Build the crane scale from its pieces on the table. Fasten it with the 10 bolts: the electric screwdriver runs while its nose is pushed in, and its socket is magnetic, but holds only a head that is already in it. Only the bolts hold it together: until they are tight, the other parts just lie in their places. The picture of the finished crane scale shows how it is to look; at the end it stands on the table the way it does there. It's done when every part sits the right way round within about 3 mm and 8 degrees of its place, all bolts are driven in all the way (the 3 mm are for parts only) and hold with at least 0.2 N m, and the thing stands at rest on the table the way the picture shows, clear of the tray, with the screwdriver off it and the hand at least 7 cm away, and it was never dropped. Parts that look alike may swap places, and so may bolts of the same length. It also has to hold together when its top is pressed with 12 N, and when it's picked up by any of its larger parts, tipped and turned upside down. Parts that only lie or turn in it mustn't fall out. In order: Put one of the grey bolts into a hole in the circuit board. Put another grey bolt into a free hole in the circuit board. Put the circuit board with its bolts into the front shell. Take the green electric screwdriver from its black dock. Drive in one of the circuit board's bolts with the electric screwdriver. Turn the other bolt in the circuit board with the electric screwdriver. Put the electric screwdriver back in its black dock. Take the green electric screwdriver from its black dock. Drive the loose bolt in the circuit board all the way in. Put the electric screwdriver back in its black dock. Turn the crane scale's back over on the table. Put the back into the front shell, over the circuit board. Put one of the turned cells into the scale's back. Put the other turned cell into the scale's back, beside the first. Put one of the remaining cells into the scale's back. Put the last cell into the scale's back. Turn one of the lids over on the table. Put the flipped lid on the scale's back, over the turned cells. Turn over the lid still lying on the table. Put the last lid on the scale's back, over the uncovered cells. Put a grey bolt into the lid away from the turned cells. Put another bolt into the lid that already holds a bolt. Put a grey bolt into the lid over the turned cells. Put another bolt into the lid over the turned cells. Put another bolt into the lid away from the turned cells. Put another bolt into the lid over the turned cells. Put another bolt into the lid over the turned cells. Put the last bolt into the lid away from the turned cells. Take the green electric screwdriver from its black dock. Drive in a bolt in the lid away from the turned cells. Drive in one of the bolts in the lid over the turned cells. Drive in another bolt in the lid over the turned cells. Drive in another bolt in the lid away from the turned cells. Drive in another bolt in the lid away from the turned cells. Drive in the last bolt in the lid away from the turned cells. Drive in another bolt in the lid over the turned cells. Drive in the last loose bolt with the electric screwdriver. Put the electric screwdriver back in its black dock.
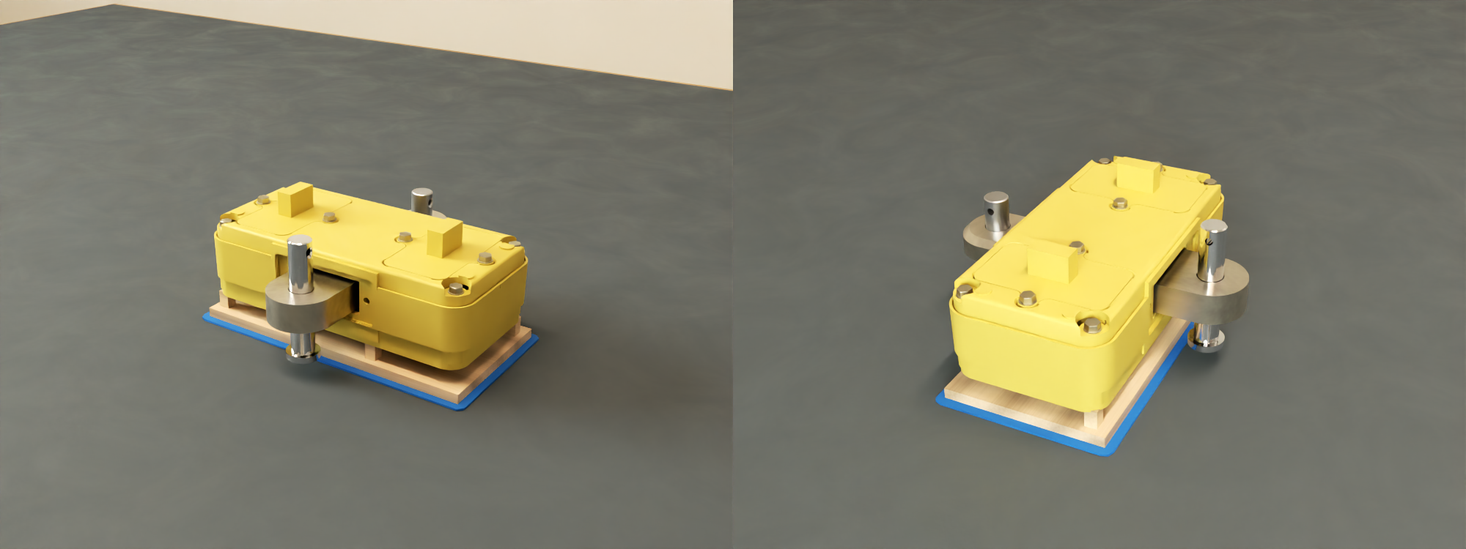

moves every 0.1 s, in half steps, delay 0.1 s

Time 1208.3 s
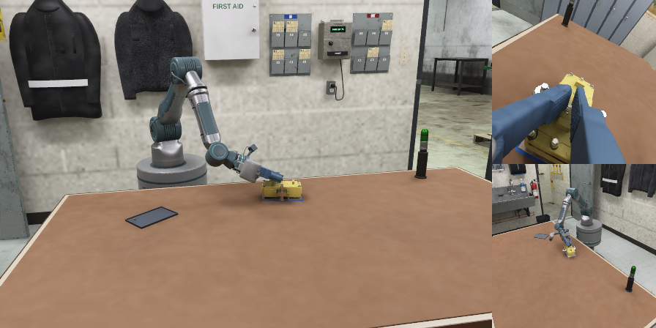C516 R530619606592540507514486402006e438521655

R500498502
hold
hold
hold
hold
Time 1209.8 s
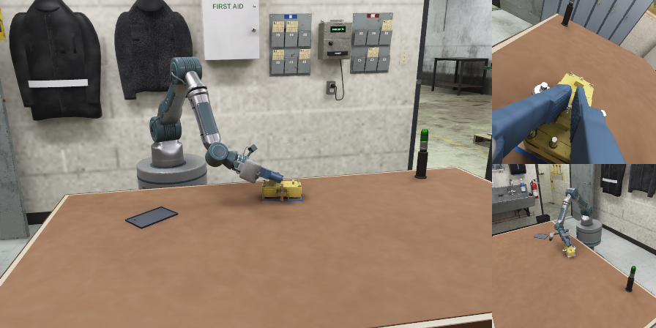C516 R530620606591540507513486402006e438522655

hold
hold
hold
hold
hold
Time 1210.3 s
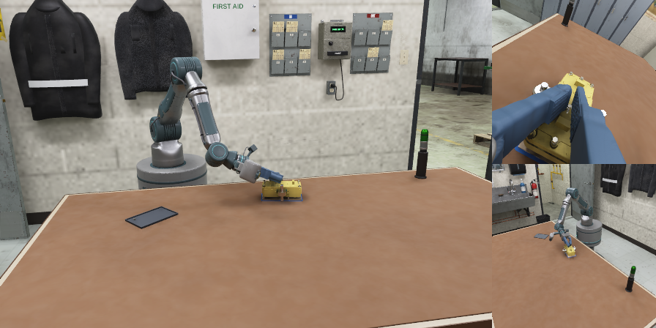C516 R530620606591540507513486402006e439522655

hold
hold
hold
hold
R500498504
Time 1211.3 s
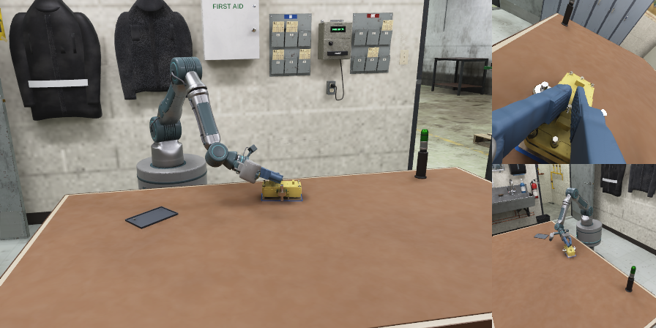C516 R530620606592540507513485402006e439522655

R500498504
hold
hold
hold
hold
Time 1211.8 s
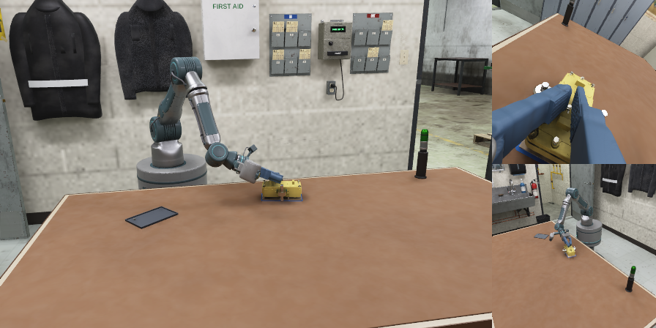C516 R530620606592540507513486402006e439522655

hold
hold
hold
hold
hold
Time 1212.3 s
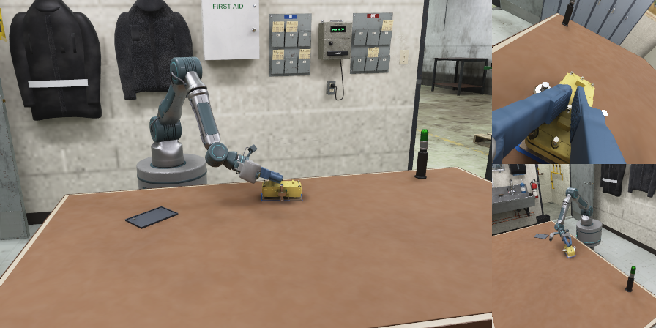C516 R530620606591540507513486402006e439522655

R500498502500500500514
R500498502500500500507
hold
hold
hold
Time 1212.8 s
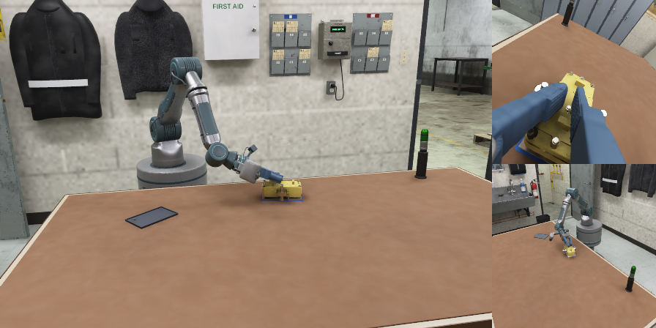C516 R530620606591540507514486402011e439522655

hold
hold
R500496502
R500494500
R500484500
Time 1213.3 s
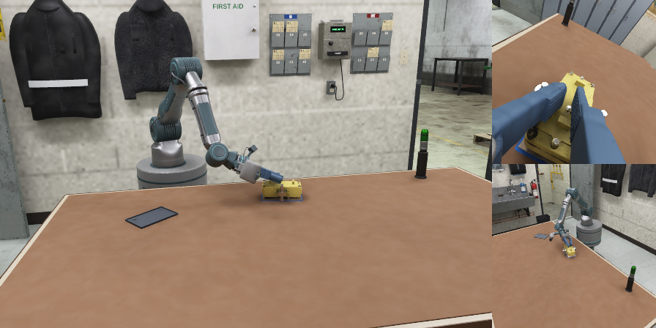C516 R530620606591540507514486402013e439522655

R498474500
R496472500
R498478502
R500484502
hold
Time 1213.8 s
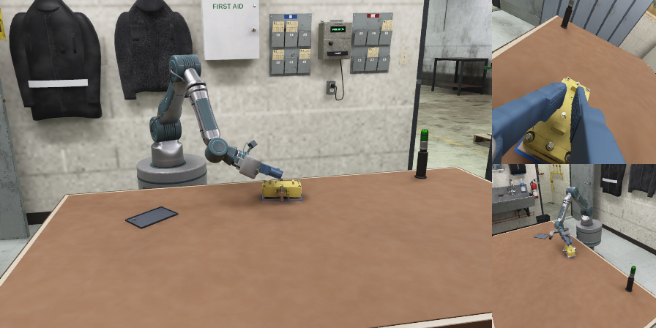C516 R530615606591540507514486402013e437519657

R498496502
hold
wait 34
R498496502
R494490500
R486482497498498500500
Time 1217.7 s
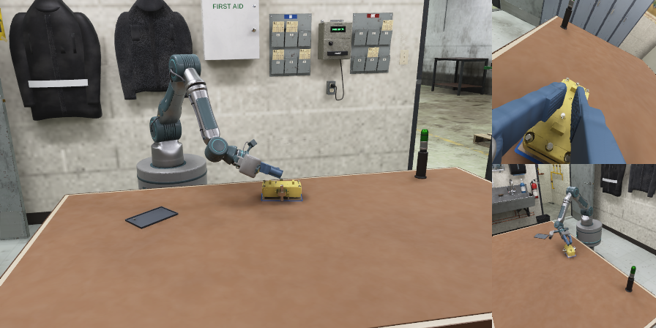C516 R530615606591540507514486402013e437519657

R468480490494492504500
R449482481488488507504
R425488470484484509500
R410494461479482511500
R406498455479480513500
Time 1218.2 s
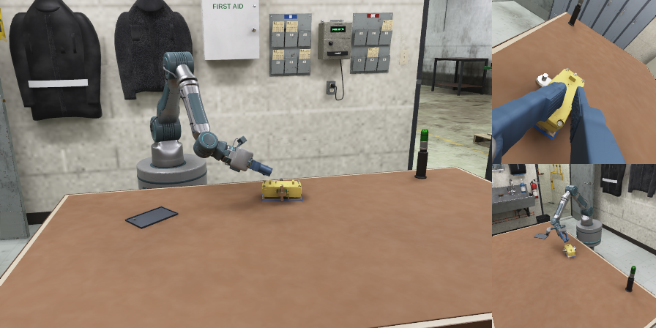C516 R517611601588545511524477405018e431517657

R410498455479478515500
R410502457479478517500
R408502457479480517500
R406502459479482517500
R404502459481482519500
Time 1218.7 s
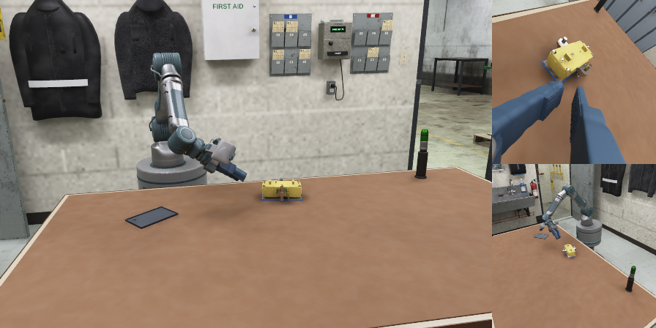C516 R493612589579559517544465417017e421517652

R404502459481482521500
R406500459481482521500
R408500459481482521500
R406500457483484523500
R402502453483484525500
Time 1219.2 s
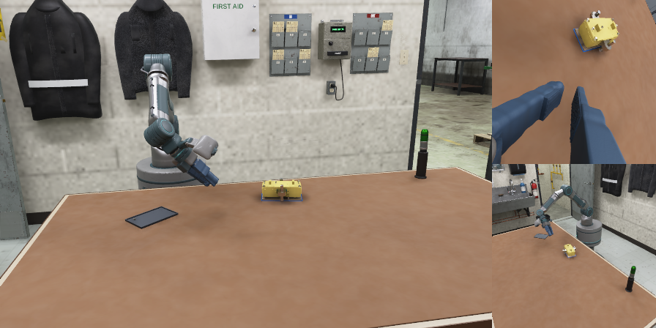C516 R471613579565573518562462431017e413518649

R400500449483486527500
R400500451485486527500
R404500455485486527500
R406500457484486529500
R408496459486488529500
